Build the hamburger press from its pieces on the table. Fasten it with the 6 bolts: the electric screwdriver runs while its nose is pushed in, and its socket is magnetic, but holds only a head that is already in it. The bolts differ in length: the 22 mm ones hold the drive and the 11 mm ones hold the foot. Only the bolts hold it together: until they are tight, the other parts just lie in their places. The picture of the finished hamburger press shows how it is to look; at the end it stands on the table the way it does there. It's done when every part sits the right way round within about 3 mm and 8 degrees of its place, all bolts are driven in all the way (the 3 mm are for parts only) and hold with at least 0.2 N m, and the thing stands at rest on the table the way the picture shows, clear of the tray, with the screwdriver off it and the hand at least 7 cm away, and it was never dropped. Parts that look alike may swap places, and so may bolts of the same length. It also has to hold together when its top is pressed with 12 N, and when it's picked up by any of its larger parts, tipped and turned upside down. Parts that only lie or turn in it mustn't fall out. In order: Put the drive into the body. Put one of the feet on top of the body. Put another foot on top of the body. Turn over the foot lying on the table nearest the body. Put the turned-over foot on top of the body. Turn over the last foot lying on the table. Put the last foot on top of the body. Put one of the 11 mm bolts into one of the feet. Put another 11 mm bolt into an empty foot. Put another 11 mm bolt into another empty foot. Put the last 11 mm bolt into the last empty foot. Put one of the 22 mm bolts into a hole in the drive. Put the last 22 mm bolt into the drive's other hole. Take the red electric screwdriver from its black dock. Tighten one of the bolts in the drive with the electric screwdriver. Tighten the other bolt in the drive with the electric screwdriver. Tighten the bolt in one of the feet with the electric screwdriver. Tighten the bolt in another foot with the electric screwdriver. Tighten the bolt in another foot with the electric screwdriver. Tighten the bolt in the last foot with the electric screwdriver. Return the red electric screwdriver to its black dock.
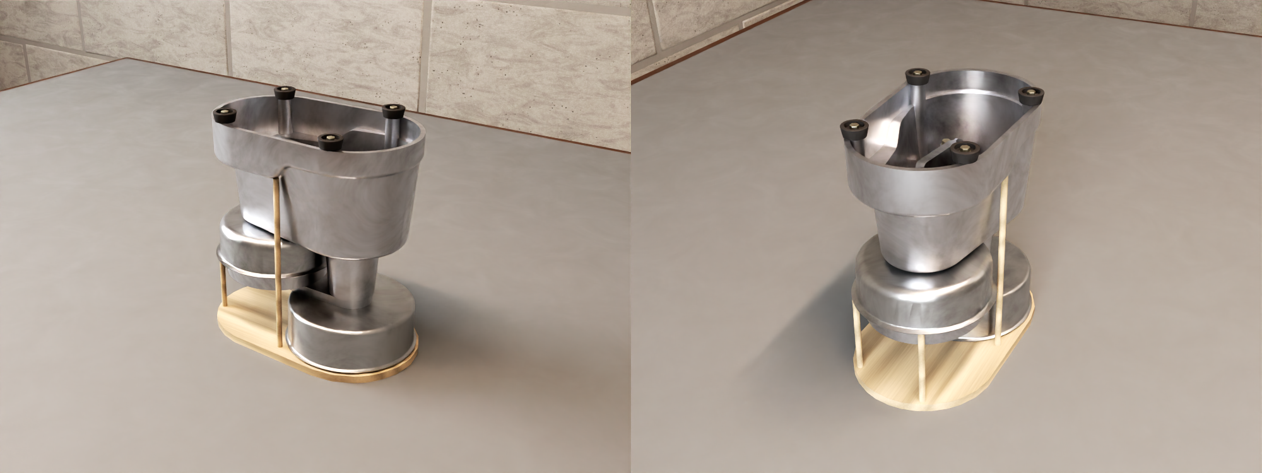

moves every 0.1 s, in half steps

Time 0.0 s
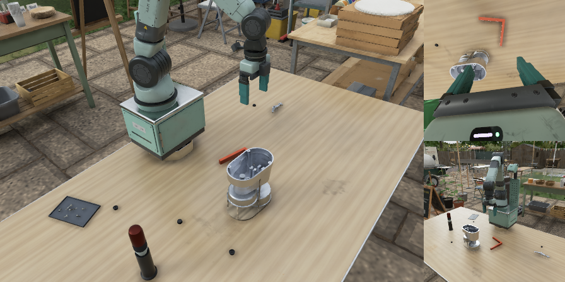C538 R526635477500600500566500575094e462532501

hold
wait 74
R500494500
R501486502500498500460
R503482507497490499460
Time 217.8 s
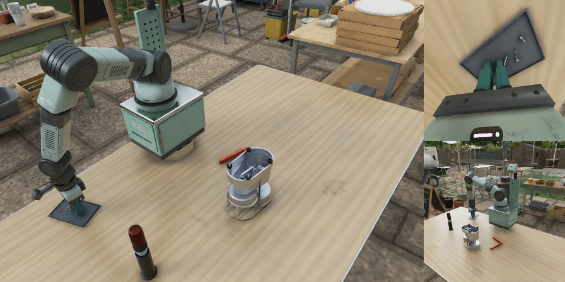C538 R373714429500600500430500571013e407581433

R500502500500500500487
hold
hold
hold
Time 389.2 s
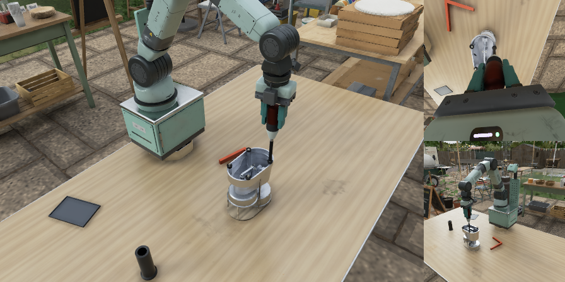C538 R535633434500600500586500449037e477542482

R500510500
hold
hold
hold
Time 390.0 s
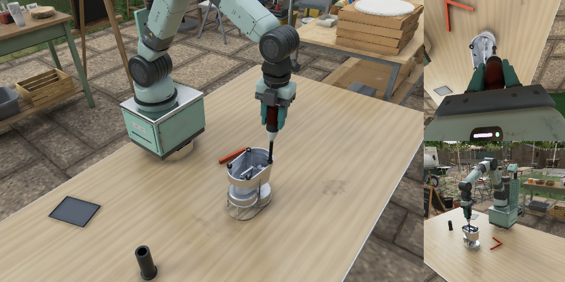C538 R535633434500600500586500449037e478542482

hold
hold
R498508501
hold
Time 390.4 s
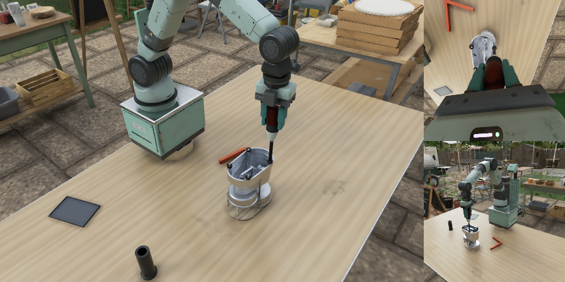C538 R535634434501600501586500449037e478542482

hold
hold
hold
hold
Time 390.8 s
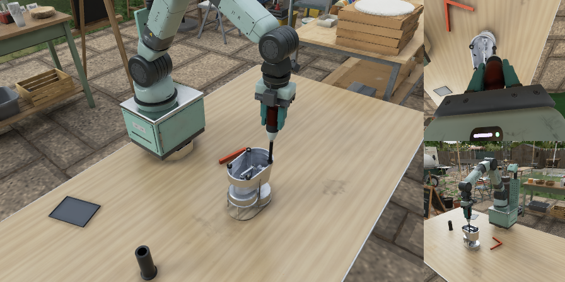C538 R535634434501600500586500449037e477542482

hold
hold
R500508500
hold
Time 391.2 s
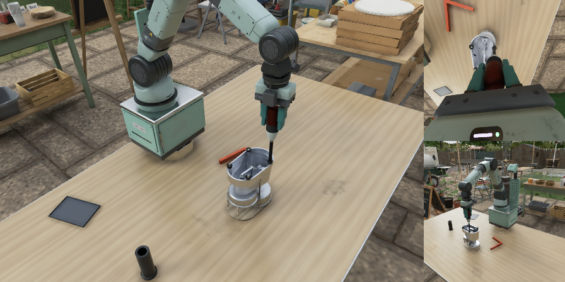C538 R535634434501600500586500449037e478542482

hold
hold
hold
hold
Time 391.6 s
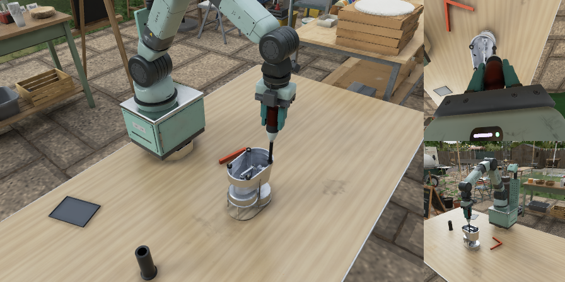C538 R535634434500600500586500449037e478542482

R500508500
hold
hold
hold
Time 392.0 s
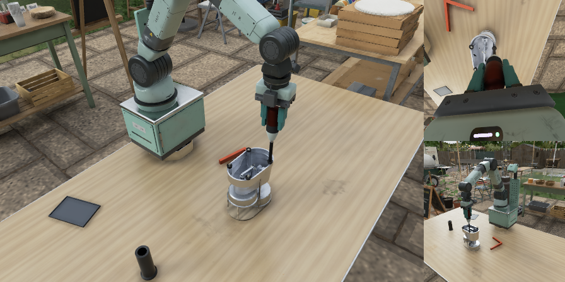C538 R535634434500600500586500449037e478542482

hold
hold
hold
R499506498
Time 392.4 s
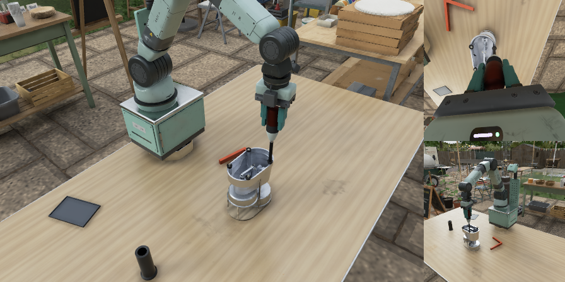C538 R535634435500600500586500449037e478542482

hold
hold
hold
hold
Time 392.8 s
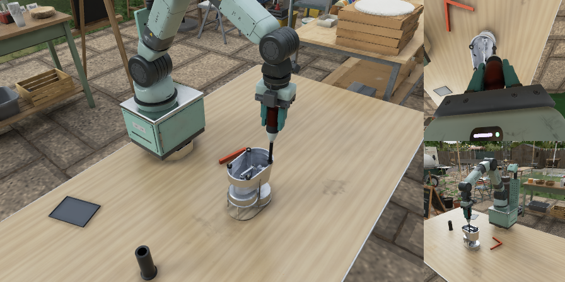C538 R535634434500600501586500449037e478542482

hold
hold
hold
hold
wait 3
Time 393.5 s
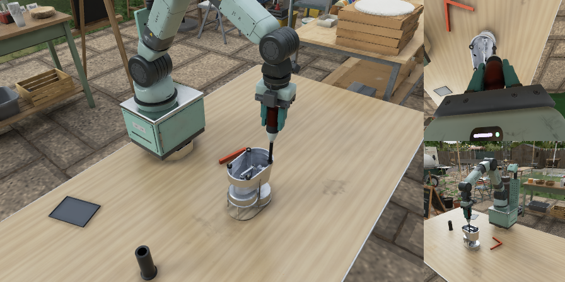C538 R535634434500600501586500449037e478542482

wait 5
R500498500
R500488500
R500480500
R499472498
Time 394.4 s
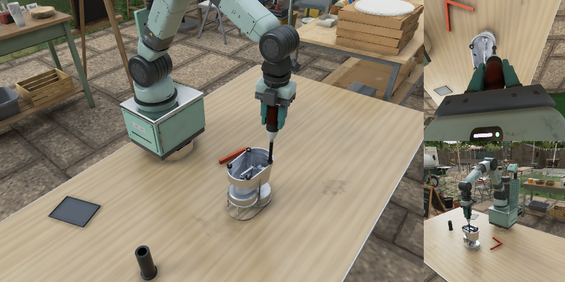C538 R535632434500600500586500449037e477542483

R495474493
R486484489
R473492473
R459496461
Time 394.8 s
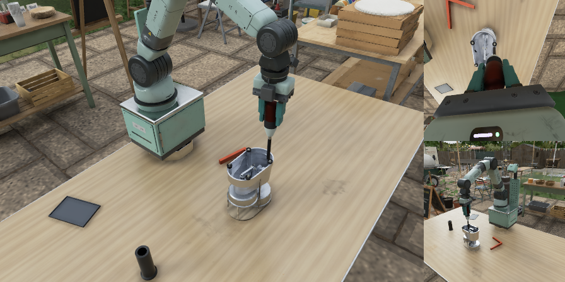C538 R532629432500600500586500449037e475541482

R448498451
R443500449
R449500455
R460500463
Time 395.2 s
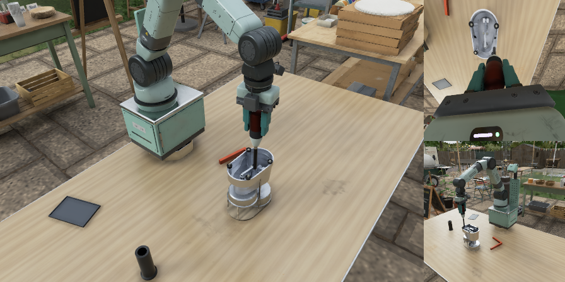C538 R521629421500600500586500449037e471540479

R476502476
R485504485
R493504494
hold
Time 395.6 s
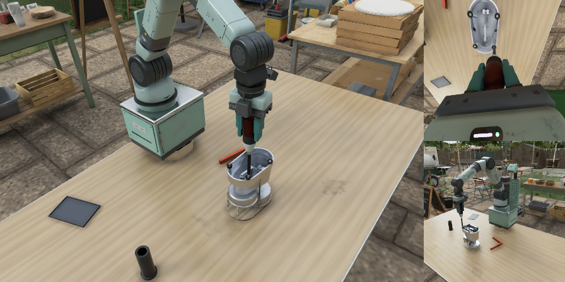C538 R517630418500600500586500449037e471540478

hold
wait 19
R500500500
R500502500
R500504500
